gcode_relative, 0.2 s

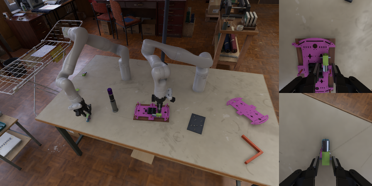R 579 -437 802, -5 15 -99, 41 -90 -16, 34. L 438 87 861, 0 -2 -100, 98 19 0, 32. Camera 1136 250 1712, -66 -28 -69, -32 94 -8

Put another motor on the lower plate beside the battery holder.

T1 G91 G1 X-0.2 Y0.2 Z0.5 A0.0 B0.0 C0.0 S8.6
T2 G91 G1 X0.0 Y-0.1 Z0.6 A0.0 B-0.2 C0.1 S29.4
